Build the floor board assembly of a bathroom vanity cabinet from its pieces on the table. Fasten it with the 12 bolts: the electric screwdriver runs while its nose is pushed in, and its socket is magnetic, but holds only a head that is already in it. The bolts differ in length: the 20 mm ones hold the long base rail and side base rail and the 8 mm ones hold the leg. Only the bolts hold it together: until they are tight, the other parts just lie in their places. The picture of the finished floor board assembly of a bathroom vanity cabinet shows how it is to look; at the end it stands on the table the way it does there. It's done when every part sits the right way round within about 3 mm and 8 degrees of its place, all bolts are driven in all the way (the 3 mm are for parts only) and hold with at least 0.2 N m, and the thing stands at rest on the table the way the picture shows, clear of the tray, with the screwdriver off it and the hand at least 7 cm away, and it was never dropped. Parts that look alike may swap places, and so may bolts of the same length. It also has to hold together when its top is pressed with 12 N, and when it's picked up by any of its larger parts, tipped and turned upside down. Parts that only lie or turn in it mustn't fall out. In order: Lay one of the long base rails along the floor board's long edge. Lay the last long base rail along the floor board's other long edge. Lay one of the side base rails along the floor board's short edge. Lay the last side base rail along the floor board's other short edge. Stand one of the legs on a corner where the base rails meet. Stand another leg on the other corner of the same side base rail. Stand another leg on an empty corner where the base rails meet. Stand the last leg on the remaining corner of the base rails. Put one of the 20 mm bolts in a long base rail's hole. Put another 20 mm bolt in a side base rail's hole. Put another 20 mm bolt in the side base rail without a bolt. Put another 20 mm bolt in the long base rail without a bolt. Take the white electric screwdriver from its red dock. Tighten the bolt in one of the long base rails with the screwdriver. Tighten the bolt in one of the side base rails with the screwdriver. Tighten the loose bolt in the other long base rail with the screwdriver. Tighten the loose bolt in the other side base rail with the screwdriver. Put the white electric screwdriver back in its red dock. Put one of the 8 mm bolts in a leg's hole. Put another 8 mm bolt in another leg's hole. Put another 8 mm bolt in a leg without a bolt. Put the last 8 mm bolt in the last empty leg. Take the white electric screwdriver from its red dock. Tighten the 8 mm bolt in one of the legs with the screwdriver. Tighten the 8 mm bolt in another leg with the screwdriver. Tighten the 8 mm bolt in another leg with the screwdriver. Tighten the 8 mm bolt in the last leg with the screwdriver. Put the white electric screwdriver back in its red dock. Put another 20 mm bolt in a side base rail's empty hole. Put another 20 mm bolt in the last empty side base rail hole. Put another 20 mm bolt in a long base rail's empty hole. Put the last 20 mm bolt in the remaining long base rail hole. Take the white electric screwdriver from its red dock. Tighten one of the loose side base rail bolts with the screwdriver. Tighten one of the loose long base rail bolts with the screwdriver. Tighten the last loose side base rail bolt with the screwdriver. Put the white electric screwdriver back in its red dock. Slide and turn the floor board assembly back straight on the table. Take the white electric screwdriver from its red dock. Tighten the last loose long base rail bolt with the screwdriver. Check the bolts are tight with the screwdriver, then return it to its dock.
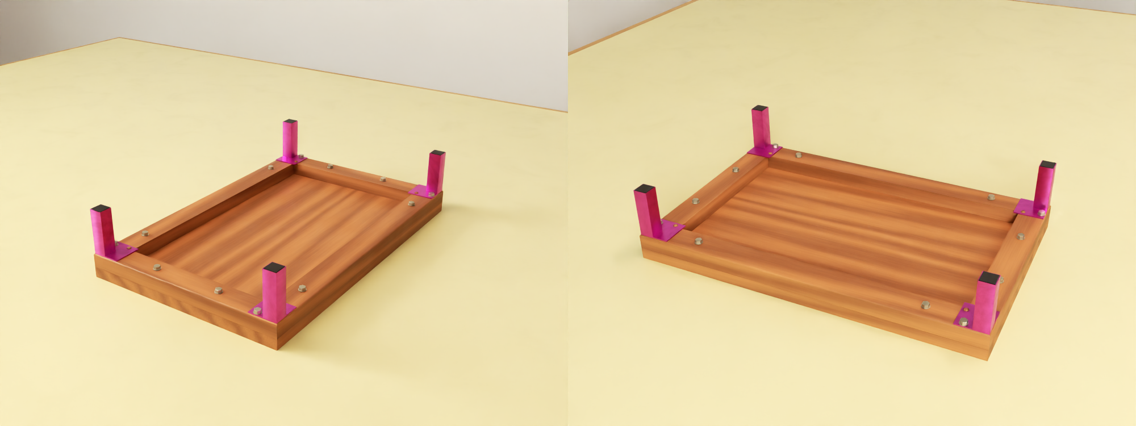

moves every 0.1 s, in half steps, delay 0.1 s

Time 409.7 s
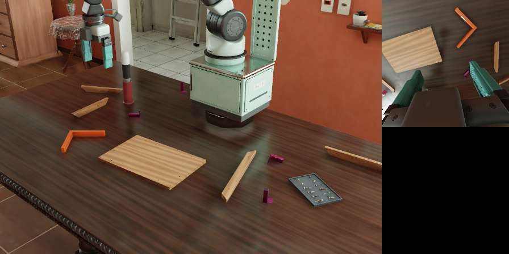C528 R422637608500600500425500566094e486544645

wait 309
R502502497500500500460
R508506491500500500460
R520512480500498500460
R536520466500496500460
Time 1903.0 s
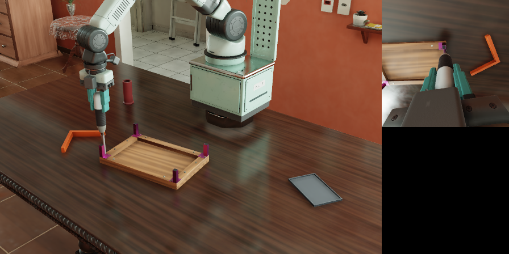C528 R425667583500600500408500539033e475561627

R500508500
hold
hold
R500506500
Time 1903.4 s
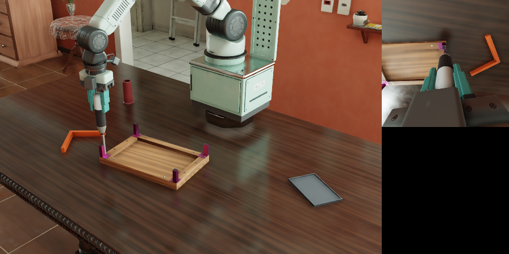C528 R425667583500600500408500539033e475562627

R500508500
hold
R500508500
hold
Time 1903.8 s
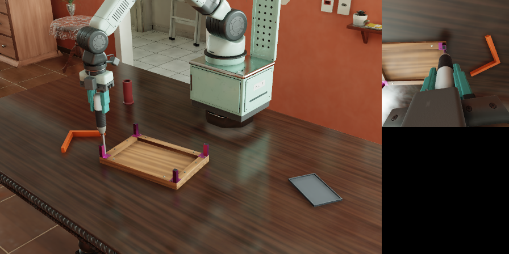C528 R425668583500600500407500538033e474562627

hold
hold
hold
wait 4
R502504501500494500500
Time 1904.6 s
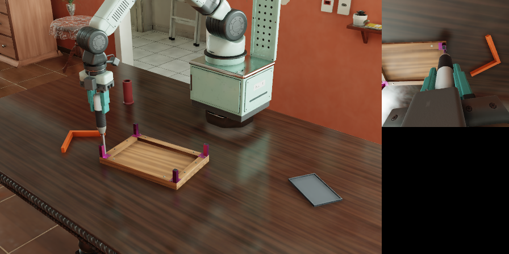C528 R425668583500600500408500539033e474562627

R502492501499490502500
R502456501500490500500
R500420500500492500500
R499418502
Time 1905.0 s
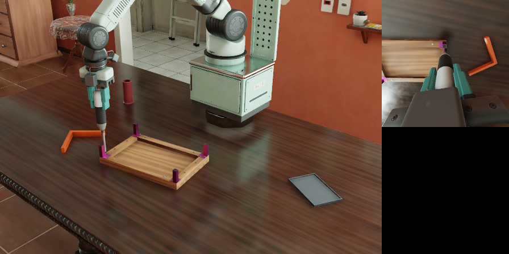C528 R426663584500600500406500533033e475560628

R499448502
R499480502
R500492500
hold
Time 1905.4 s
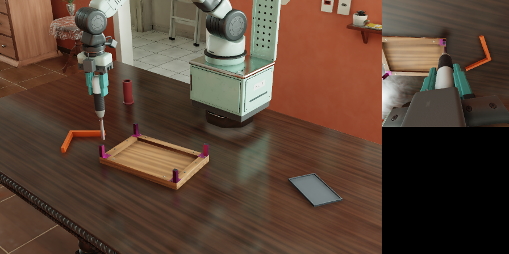C528 R425653584500600500405500532033e478555631

hold
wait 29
R502500504
R506504509
R513512516
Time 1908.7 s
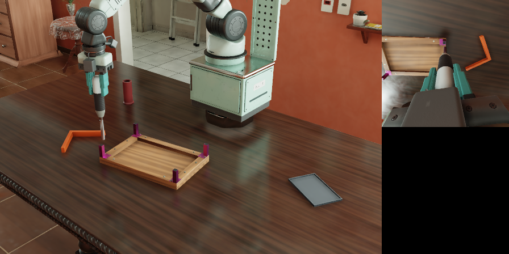C528 R426654584500600500405500532033e479555631

R524522525
R530530531
R528534530
R521532523
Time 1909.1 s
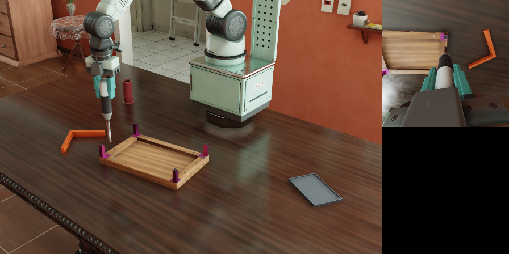C528 R431659589500600500405500532033e480553633

R513530513
R506524506
R502516501
R500508500
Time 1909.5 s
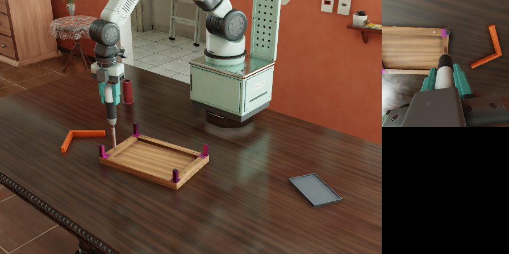C528 R433665592500600500405500532033e479553633

hold
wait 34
R499498502
hold
hold
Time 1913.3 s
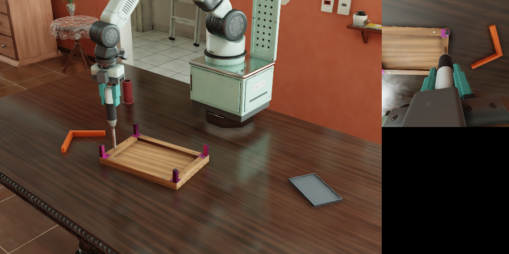C528 R433666592500600500405500532033e479554633

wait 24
R500502500
R500504500
R500506500
R500504500
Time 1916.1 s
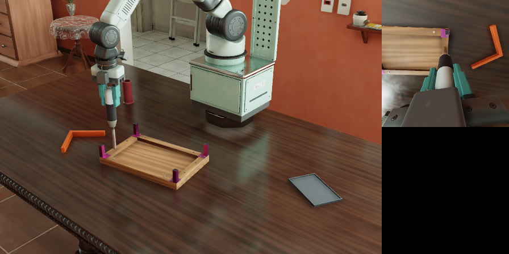C528 R433667592500600500405500532033e479554633

R500504500
R500506500
R500508500
hold
